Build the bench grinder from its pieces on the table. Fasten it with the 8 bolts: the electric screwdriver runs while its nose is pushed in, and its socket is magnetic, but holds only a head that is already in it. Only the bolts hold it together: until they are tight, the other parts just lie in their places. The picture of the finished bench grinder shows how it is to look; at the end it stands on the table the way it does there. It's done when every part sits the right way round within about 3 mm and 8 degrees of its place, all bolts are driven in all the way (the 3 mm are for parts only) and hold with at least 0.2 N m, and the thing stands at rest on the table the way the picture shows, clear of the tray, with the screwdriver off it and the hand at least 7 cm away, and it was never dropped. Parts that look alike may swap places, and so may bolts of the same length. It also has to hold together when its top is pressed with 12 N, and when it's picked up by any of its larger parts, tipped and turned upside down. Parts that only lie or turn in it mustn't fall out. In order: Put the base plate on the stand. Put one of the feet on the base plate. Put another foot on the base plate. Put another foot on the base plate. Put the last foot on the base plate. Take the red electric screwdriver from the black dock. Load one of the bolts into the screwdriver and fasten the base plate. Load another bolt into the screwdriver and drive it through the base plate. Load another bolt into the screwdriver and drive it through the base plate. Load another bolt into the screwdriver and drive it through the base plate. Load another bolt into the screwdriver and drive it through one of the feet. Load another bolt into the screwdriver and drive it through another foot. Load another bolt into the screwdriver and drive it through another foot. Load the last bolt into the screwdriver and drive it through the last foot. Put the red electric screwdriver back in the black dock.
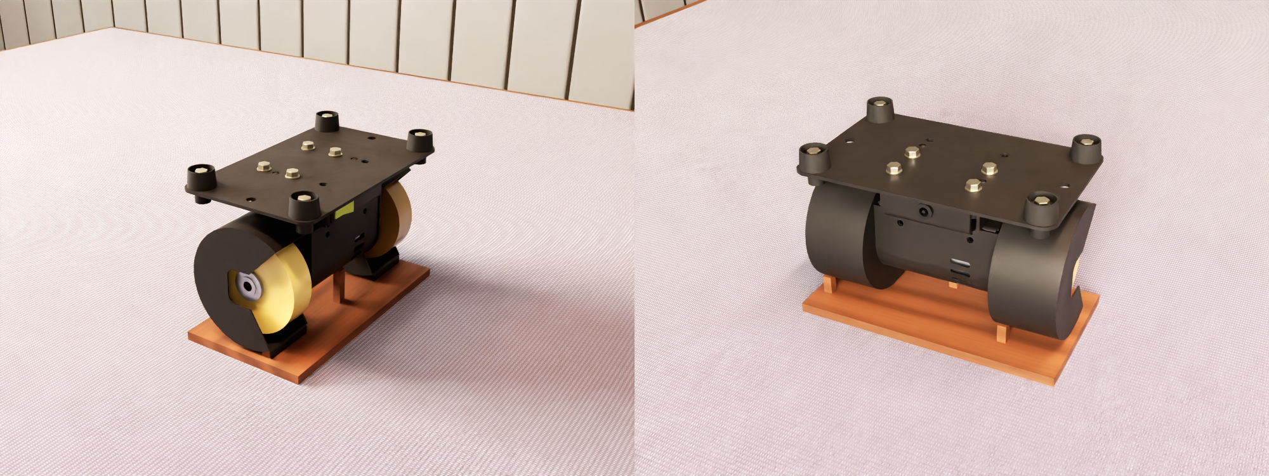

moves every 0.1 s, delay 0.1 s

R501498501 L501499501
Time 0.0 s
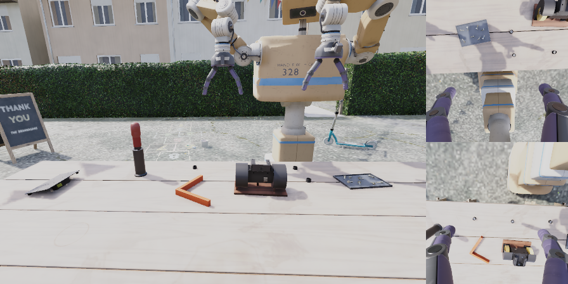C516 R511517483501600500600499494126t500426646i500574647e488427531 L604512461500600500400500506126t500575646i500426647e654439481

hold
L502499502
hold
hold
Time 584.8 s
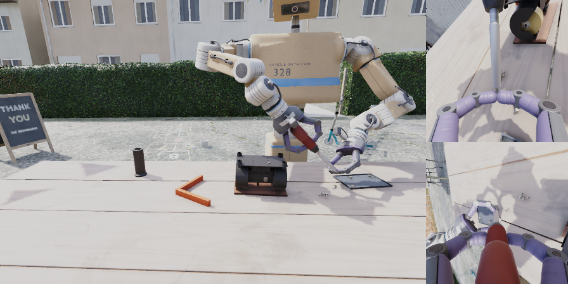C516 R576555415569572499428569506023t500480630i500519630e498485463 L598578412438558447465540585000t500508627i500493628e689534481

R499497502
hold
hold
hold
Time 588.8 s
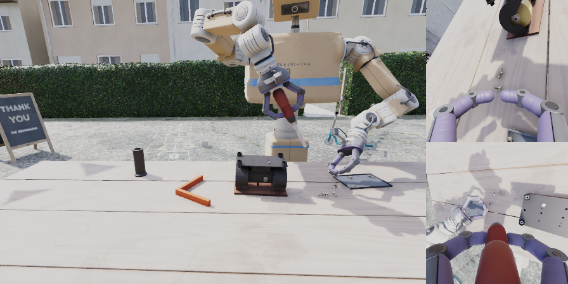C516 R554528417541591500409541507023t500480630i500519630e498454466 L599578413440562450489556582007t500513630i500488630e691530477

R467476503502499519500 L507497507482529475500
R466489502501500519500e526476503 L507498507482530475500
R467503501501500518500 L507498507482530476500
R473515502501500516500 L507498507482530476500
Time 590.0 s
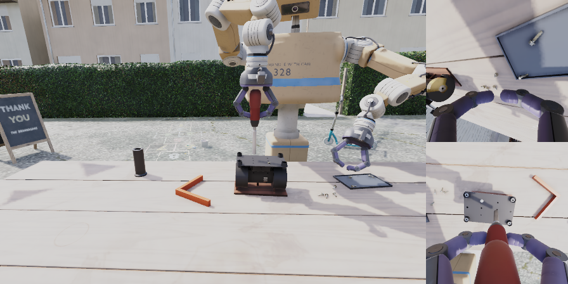C516 R531534418499600504400499507023t500480630i500519630e510449465 L609577422455584469583528452008t500513630i500488630e692505459

L505498506488535482500
L506498507488537483500e491481489
L507498507489537485500
L507499506490538486500
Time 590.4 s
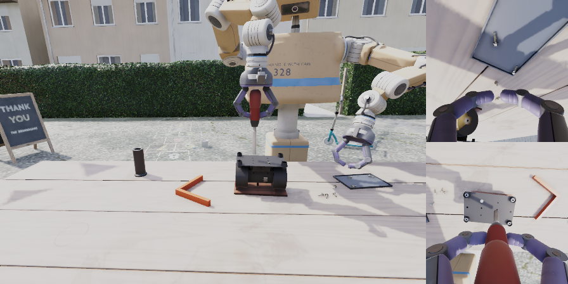C516 R531534418499600504400499507023t500480630i500519630e510449465 L612577425462589475548496412008t500513630i500488630e689498455

L507499506492538486500
L507499506492539486500
L506499507492538487500
L506499508492539487500
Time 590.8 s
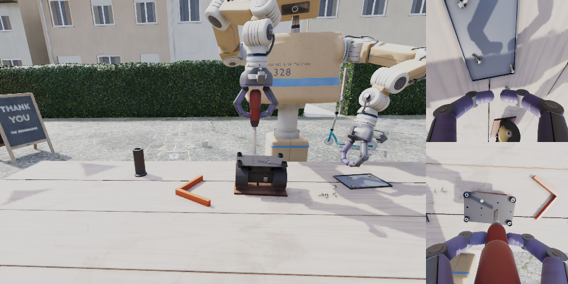C516 R531534418499600504400499507023t500480630i500519630e510449465 L616578427469594483489479403008t500513630i500488630e685492452

L506499508493539488500e486484493
L507500507494541489500
L507502506495540490500
L507503507496540491500
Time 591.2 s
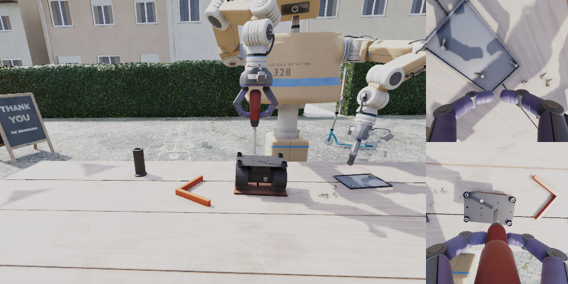C516 R531534418499600503400499507023t500480630i500519630e510449465 L619578430477597490433477430008t500513630i500488630e681486450

L507503507497542491500
L506503507497542492500
L505503506498541493500
L504503504499540493500
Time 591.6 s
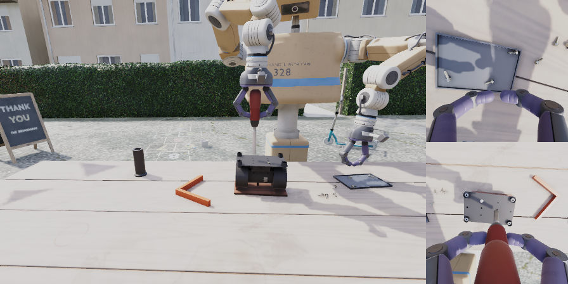C516 R531534418499600503400499507023t500480630i500519630e510449465 L622580432485599497402485485008t500513630i500488630e675482448

L502505504499538494500
L502508503500531496500
L502509502500523497500
L501507502500513499500
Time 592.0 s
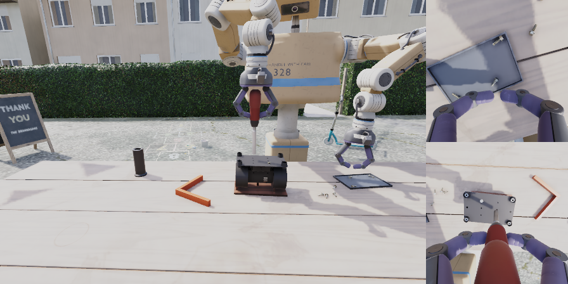C516 R531534418499600503400499507023t500480630i500519630e510449465 L623584433493600502407492535008t500513630i500488630e668481447

L501505501500506500500
hold
hold
hold
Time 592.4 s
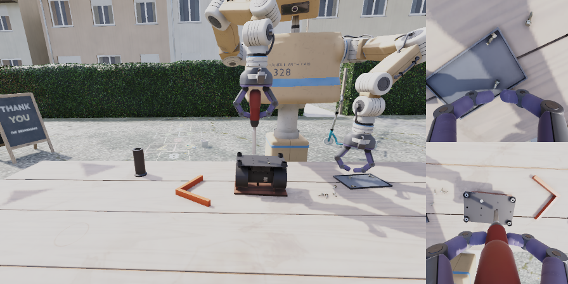C516 R531534418499600503400499507023t500480630i500519630e510449465 L623586433493600503410493543008t500513630i500488630e667482447

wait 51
R500499502
R498500502
R498501502
R498501502
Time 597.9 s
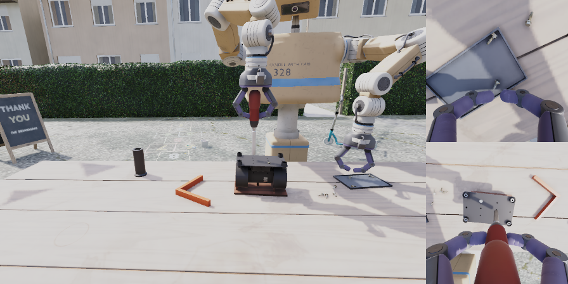C516 R531534418499600503400499507023t500480630i500519630e509449465 L623586433493600503410493543008t500513630i500488630e667482447

R499501503
R500500502
R500500501
hold
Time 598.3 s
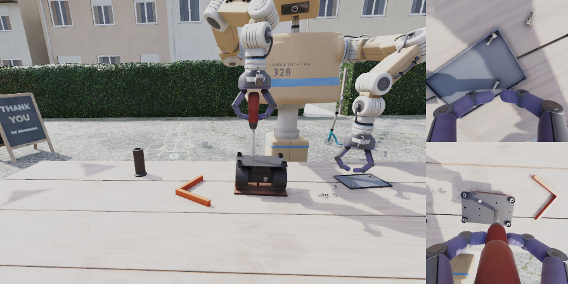C516 R530535418499600504400499507023t500480630i500519630e509450465 L623586433493600503410493543008t500513630i500488630e667482447

R500500502
hold
hold
hold
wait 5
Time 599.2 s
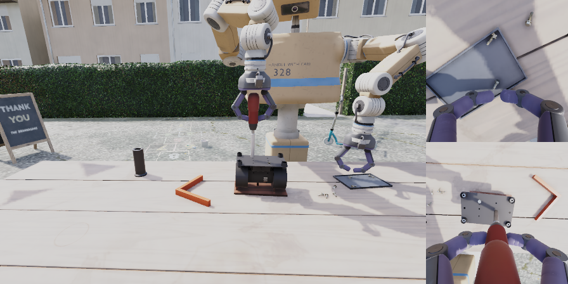C516 R530536418499600504400499507023t500480630i500519630e508450465 L623586433493600503410493543008t500513630i500488630e667482447

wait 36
R501501502
R501503502
R500502501
R500501501
R500501502
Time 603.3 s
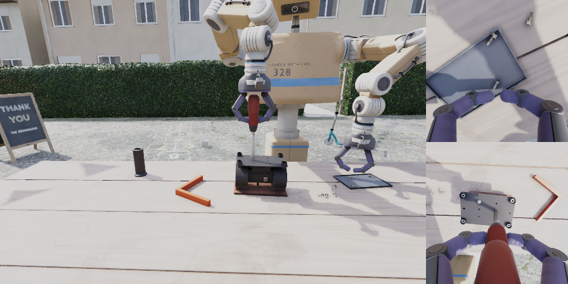C516 R530538418499600504400499507023t500480630i500519630e509451464 L623586433493600503410493543008t500513630i500488630e667482447

R500500502
hold
hold
hold
hold
hold
hold
hold
hold
hold
hold
hold
hold
hold
hold
hold
hold
hold
hold
hold
hold
hold
hold
hold
hold
hold
hold
hold
hold
hold
hold
hold
hold
hold
hold
hold
hold
hold
hold
hold
hold
hold
hold
hold
hold
hold
hold
hold
hold
hold
hold
hold
hold
hold
hold
hold
hold
hold
hold
hold
Ri500478487
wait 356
R500495502 L501500501500505500500
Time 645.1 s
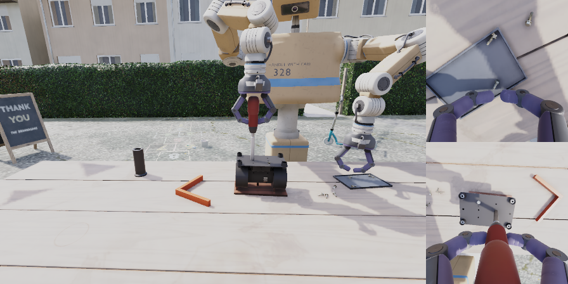C516 R530538418499600503400499507023t500480630i500519630e508452464 L623586433493600503410493543008t500513630i500488630e667482447

R500490502 L501502502500511500500
R499483502500500499500 L501503502500514500500e492498500
R497477502500500497500 L502503502500514500500
R493476503500500493500 L503503501499514500500
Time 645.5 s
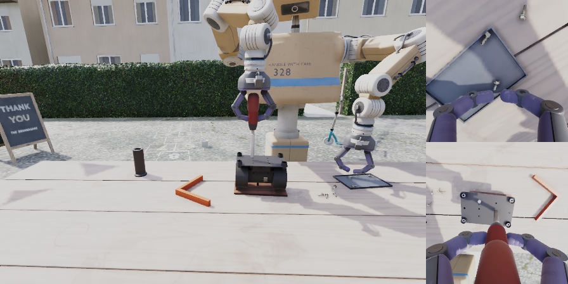C516 R530533418501600503400500507023t500480630i500519630e507448466 L623587433494600504418493557008t500513630i500488630e665481447

R489481503499500489500 L502503501499514500500
R485488503499500486500 L501502501500514500500
R481495503499500484500 L501503502500514500500
R479500503499500483500 L501503501500510500500
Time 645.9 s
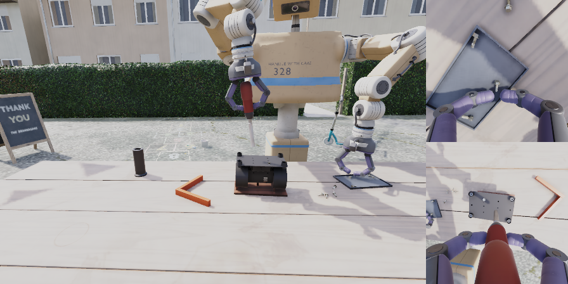C516 R525527419518598502402518507023t500480630i500519630e493448471 L624589434495600505433493574008t500513630i500488630e663481447

R479502503500500483500 L501504501
R479505502500500483500 L502505501
R480507502499501483500 L502505501
R481509502499501483500 L501505502
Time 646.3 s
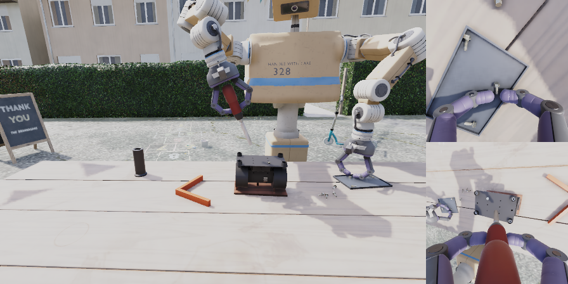C516 R516530419543590501410543506023t500480630i500519630e480455476 L624592433496600505437493578007t500512630i500488630e662483448

R483509502499500483500 L501506502
R487509502499500485500 L502509502i500499501
R492509502499500488500 L501511502t500500502i500500502
R496507502499500491500 L501511503t500499501i500503500
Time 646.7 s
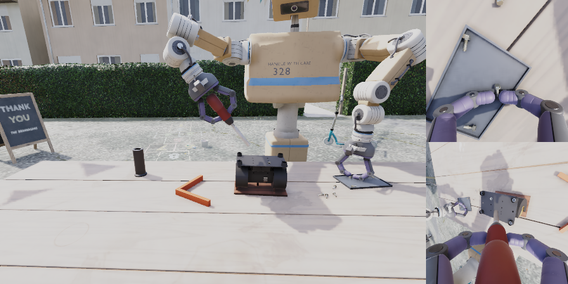C516 R509534420563577499423563506023t500480630i500519630e476464477 L624593433495600505437493578004t500510627i500490628e662484448

R498503501500500495500 Lt500495499i500509497
R500500501500501498500 L502510503t500492497i500514493
hold
R501498501 Li500512495
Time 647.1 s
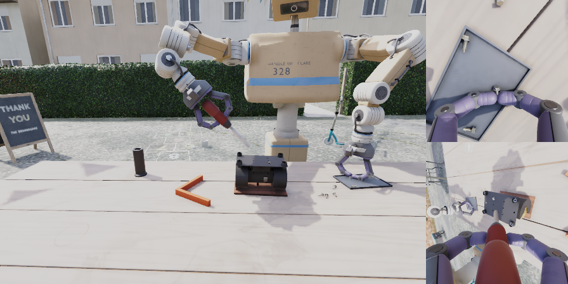C516 R508536420569573498428569506023t500480630i500519630e475466478 L624593433495600505437493578000t500508625i500493626e662484448

Li500513494
Lt500491497i500515492
hold
hold
Li500516492
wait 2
L502507504
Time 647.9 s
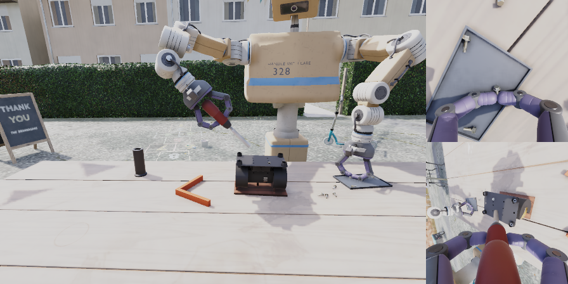C516 R508536420569573498427569506023t500480630i500519630e475466477 L624593433495600504437494578000t500508626i500493626e662484448

L502504504
L502501504t500491496
L502499503i500516490
L502496503t500491495
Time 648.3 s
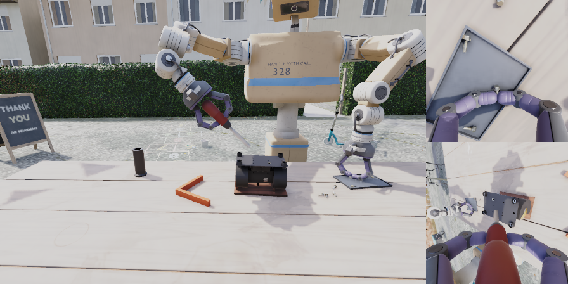C516 R508536419569573498427569506023t500480630i500519630e475466478 L624593433496600505437493578000t500508627i500493628e662483448

L501493502
L501485502
L501478502t500491494
L501483502
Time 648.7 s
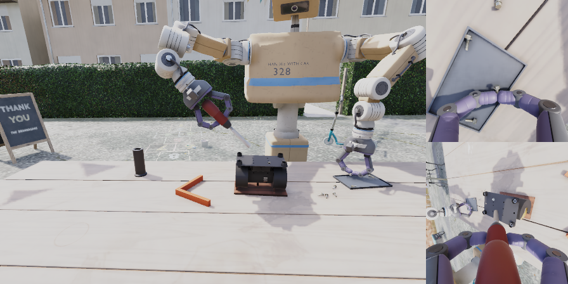C516 R508536420569573498427569506023t500480630i500519630e475466478 L624587434495600505437493578000t500508627i500493628e664479447

hold
L501498501
hold
hold
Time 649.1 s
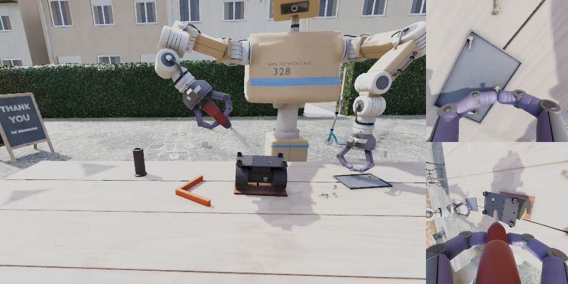C516 R508536420569573498427569506023t500480630i500519630e475466478 L624586434496600505437493578000t500508627i500493628e664478447

hold
hold
hold
Ri500478486
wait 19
R504497502 L501497501500498500500
R506497502 L501495501499496500500
R506498502 L500492501499488501500
R506498502 L499491500500479502500
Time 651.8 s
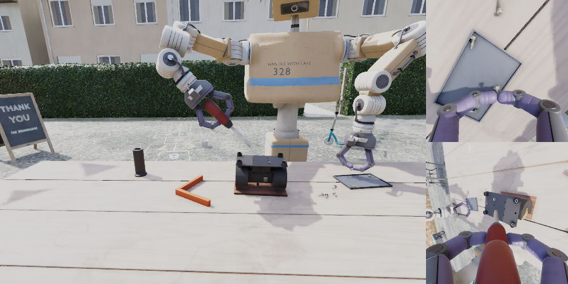C516 R510536420569573498427569506023t500480630i500519630e474466478 L624584434495600504431493572000t500508627i500493628e665477447

R509498502 L498490499500470504500
R512498502 L498491499500463504500
R515498502 L497492498502459505500
R516498502 L497494496503458506500
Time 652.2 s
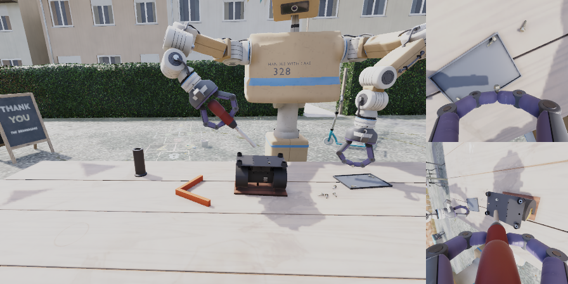C516 R514536420569573498427568506023t500480630i500519630e474467478 L622580433487599500404488526000t500508627i500493628e673479448

R517498501 L496495496503458507500
R517499501 L495495495503459507500
R519499501 L494495494503458507500
R521499501 L493496495504458507500
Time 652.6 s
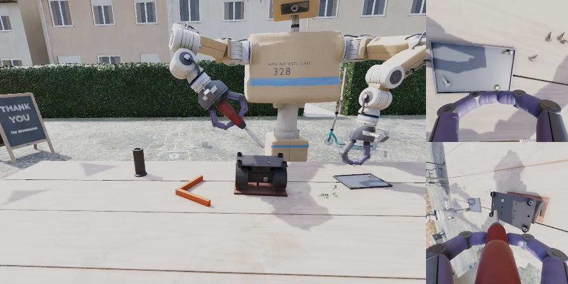C516 R522536419569573498427568506023t500480630i500519630e474468478 L620579430479598494409478464000t500508627i500493628e679483449

R522500501 L494497495506458508500e507510502
R522500501 L494497495507460510500
R521500500 L494497495508460511500
R521500500 L495498496509460511500
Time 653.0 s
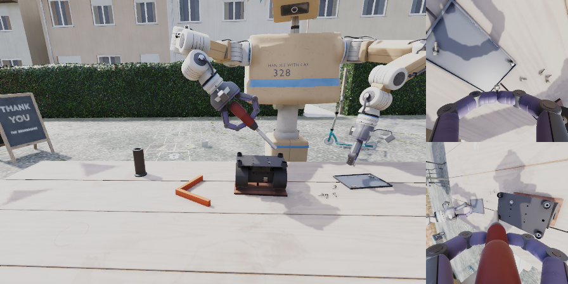C516 R531537418568573498427568506023t500480630i500519630e475470477 L616578427471595489453476415000t500508627i500493628e684489451

R522501501500499499500 L495499497510461511500
R523500501 L493499496510460512500
R523501501 L494499495510459512500
R523502500 L494498496510460513500
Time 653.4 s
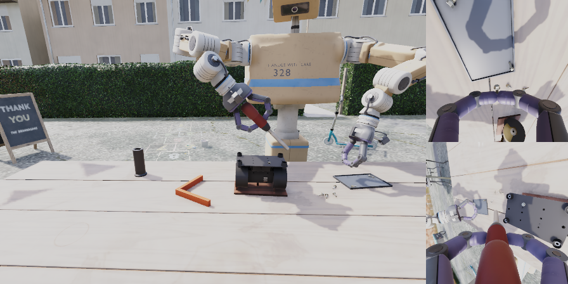C516 R541539418569572499428569505023t500480630i500519630e478472474 L613578425463591483514488402000t500508627i500493628e688496453

R522502499 L495498495512462513500e505512506
R521502500 L495498495513463514500
R521502500 L494499495514462516500
R521503501 L494500495515464516500
